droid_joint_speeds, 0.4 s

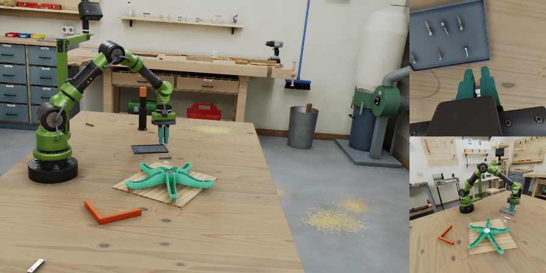R joints -34 40 13 88 -35 66 -74, 362 307 55, 4 -11 -99, 94 34 0, 12. Camera 527 -1404 626, 1 95 -30, 100 2 7

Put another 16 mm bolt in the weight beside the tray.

[0.68, -0.01, 0.59, 0.25, 0.82, -0.58, -0.49, 0.87]
